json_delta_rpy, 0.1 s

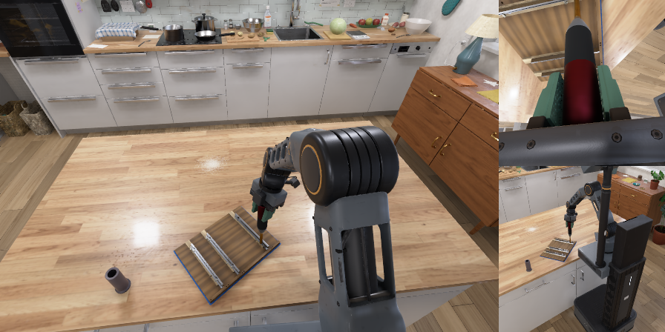R 476 89 210, -15 21 -97, -80 -61 0, 35. Base. Camera 23 161 829, 73 -5 -68, -7 -100 0

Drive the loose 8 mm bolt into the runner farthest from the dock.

{"arm": {"grip": 0.00}}
